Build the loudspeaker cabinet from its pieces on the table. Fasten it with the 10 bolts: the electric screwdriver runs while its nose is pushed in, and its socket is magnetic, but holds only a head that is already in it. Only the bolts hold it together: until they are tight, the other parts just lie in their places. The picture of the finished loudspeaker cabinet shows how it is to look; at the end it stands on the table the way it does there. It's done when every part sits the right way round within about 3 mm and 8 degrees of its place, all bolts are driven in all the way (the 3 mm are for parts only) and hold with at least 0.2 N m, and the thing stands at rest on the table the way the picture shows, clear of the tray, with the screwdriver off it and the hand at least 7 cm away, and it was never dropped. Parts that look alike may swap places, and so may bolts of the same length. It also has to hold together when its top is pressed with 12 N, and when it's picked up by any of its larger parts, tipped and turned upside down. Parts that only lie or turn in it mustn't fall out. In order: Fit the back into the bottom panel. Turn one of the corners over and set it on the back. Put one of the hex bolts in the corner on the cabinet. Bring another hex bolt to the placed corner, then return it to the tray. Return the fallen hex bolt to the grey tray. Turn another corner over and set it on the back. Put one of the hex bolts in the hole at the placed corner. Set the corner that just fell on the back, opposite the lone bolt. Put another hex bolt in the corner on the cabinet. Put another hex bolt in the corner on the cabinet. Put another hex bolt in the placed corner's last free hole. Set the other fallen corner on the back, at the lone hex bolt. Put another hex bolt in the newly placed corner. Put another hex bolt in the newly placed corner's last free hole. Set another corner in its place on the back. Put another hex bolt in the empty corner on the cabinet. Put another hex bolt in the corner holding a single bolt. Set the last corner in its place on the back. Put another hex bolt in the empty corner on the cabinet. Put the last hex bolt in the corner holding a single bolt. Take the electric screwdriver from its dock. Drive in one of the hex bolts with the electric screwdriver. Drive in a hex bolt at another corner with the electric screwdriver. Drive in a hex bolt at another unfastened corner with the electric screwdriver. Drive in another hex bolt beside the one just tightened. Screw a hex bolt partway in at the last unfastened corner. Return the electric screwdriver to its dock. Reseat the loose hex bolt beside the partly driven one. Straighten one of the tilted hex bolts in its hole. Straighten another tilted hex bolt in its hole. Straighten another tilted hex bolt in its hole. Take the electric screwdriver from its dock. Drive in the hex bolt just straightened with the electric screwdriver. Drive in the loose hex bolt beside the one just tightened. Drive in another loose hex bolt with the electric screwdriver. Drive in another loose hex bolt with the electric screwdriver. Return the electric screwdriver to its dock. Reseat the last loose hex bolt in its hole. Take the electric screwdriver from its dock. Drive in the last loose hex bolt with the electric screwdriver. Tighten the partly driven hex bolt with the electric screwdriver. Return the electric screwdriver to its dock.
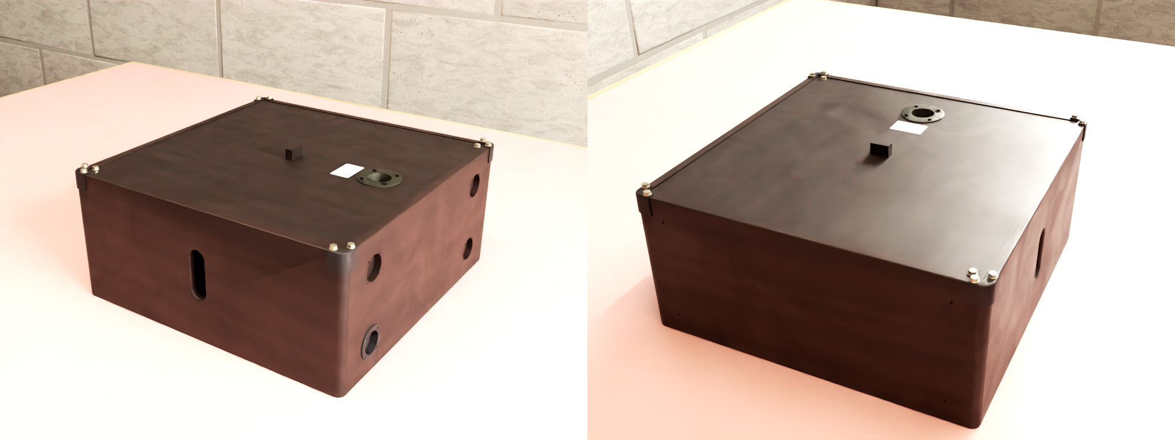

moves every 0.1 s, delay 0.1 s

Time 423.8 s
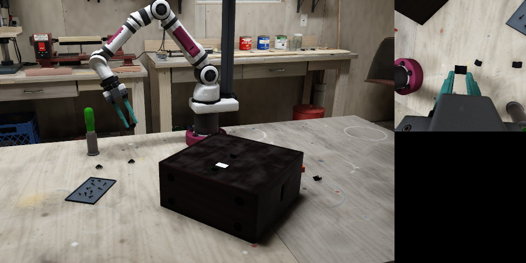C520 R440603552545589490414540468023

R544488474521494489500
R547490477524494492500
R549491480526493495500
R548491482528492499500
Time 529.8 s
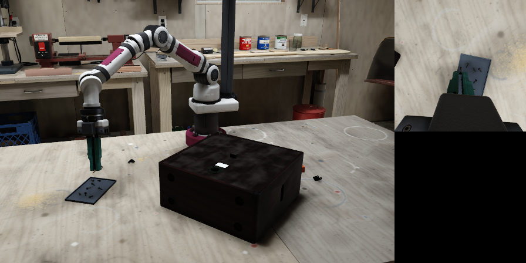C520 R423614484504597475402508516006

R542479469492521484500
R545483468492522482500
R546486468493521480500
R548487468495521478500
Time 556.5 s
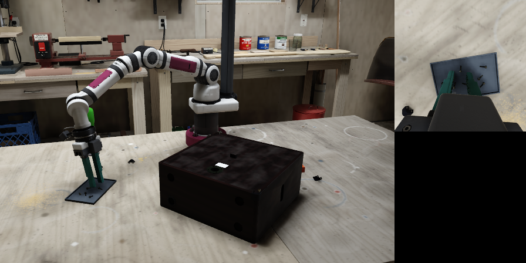C520 R418633496515598492453500412024

R500505500
R500504500500499500500
R500504500
R500504500
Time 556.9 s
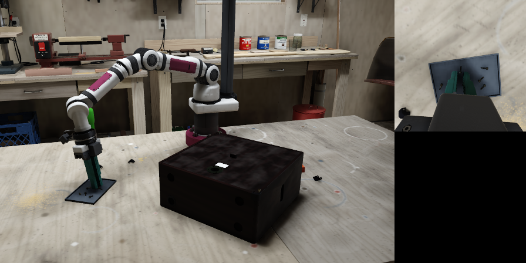C520 R418635496516598492455500411011

R501503500
R501503500
R501503500
R500500500
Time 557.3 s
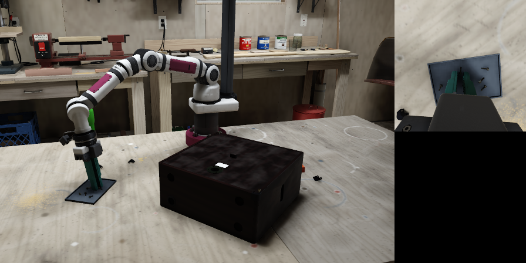C520 R419636496515599492455500411011

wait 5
R500500500500500500489
hold
hold
hold
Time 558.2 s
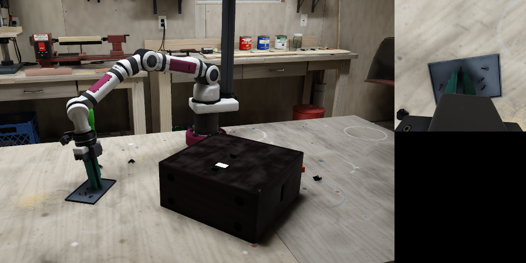C520 R419636496516598492455500411007

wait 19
R500499500
R500497500
R500493500
R500488500
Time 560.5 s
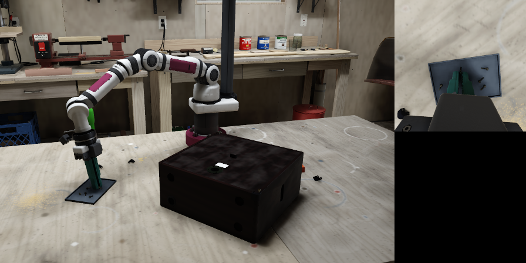C520 R419635496516598492455500411006

R501483500500501500500
R503477498500502499500
R507472494500506498500
R512466488499512497500
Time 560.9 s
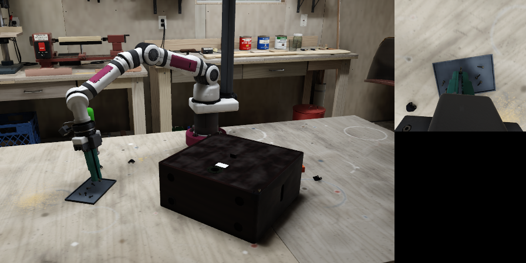C520 R419627495516598492453500412006

R519465482498519495500
R527468476497525492500
R533473472497530490500
R538478469497533487500
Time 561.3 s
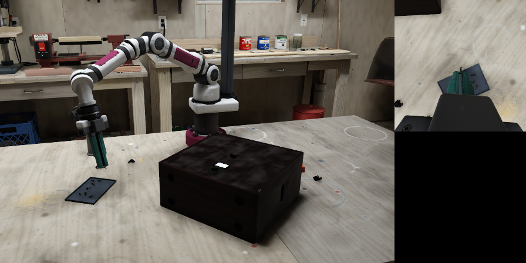C520 R429612486519597483427502431006

R539481468498534485500
R540483467499533483500
R542485467501533481500
R543487468502532479500
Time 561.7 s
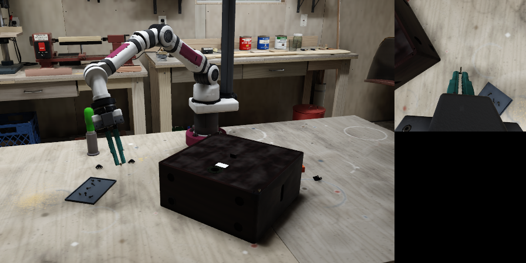C520 R446604472528591470406521474006

R544489470503531477500
R544489473504530476500
R544489475506528475500
R544489474508527474500
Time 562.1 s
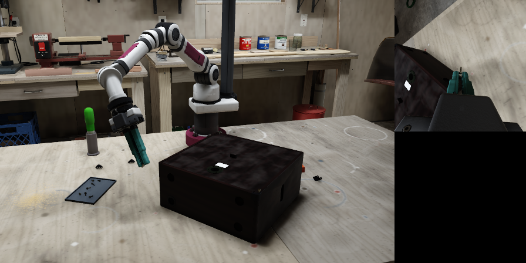C520 R465599460540582459416551519006

R543491474509526474500
R544492475511524473500
R545493477512523472500
R546495479514522471500
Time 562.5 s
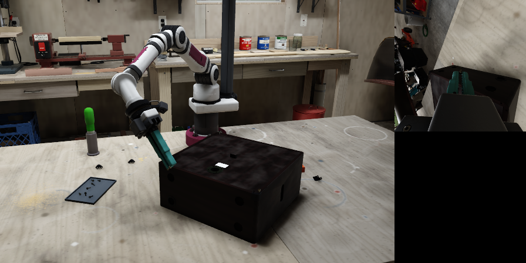C520 R484595449554571454455570555006

R546495480516520471500
R546495480517518471500
R546495480518517471500
R545496481519515471500
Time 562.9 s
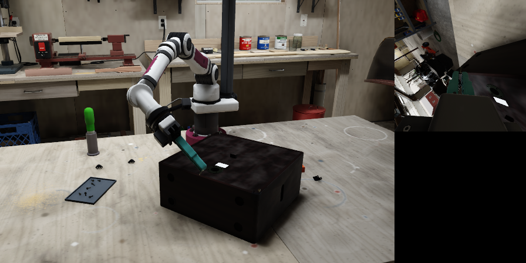C520 R504593440567557452503562579006

R544499483521514472500
R544503485522512472500
R540506487520510475500
R533509489517508480500
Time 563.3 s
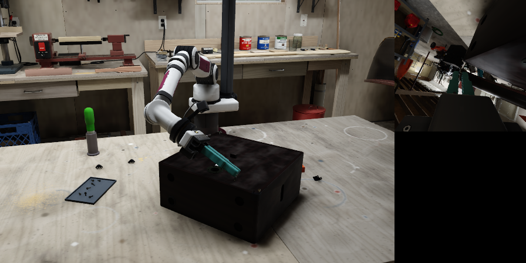C520 R523593434578543455538525589006

R523510492513505485500
R512508495507503492500
R504506497502502497500
hold
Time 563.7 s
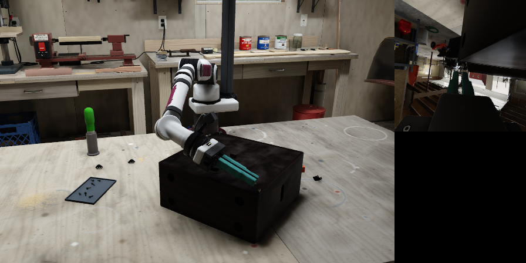C520 R531596431582535456546503589006

hold
hold
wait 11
R500501499
R499502498
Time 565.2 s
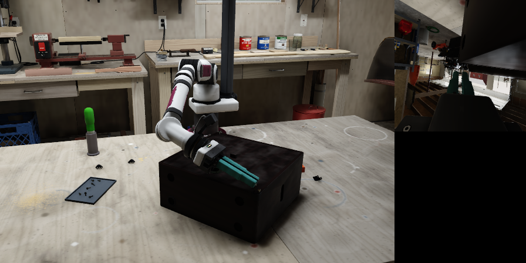C520 R531597430582535455547503588006

R498502497
R498502497
R499502498
R500502499
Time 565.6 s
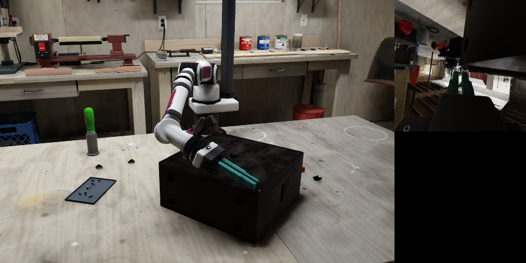C520 R531598429582535455547503588006

R500502500
R500502500
hold
R499502500
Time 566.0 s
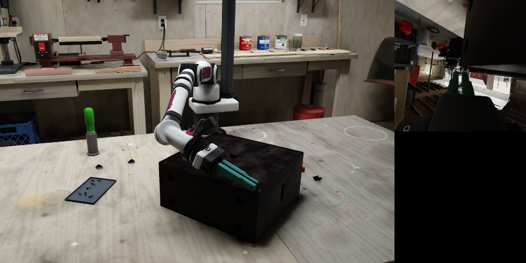C520 R531598429582535455547503588006

hold
R499503500
hold
R500500500
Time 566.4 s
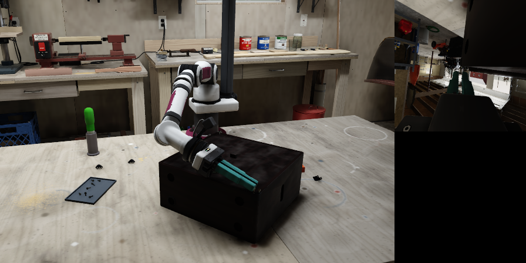C520 R531598429583534455547503588006

hold
hold
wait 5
R500501501
R501501502
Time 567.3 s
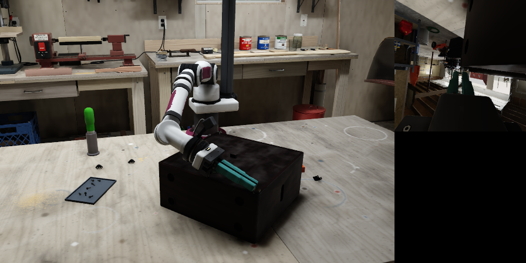C520 R531598429582535455547503588006

hold
R501501501
hold
R501502501
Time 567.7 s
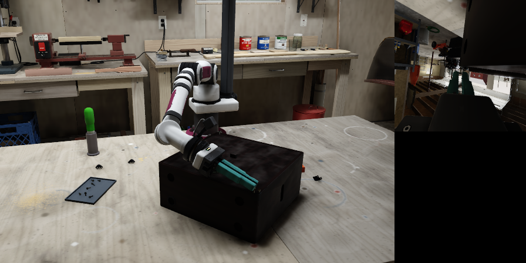C520 R531598430582535455547503588006

hold
R500503500
R500505500
R500506500
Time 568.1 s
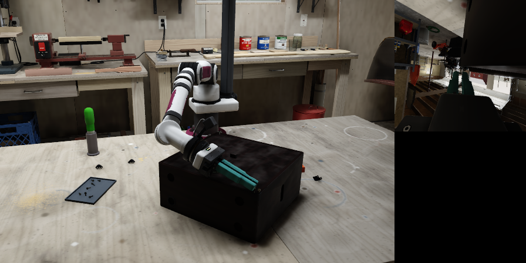C520 R531598430582534455547503588006

R500507500
R500500500
R500500500501500501500
hold
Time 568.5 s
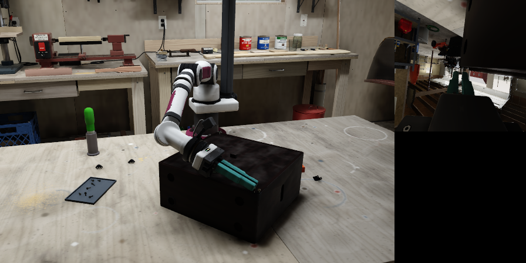C520 R531598430583534455547503588006

hold
hold
hold
hold
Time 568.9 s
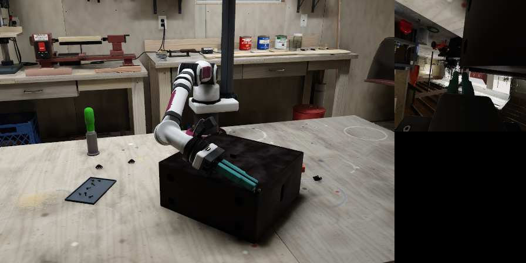C520 R531598430583535455547503588006

hold
hold
hold
hold
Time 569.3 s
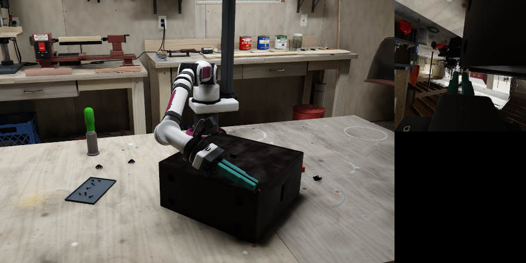C520 R531598430583535455547503588006

R500499500
hold
R499500500
R499501500
hold
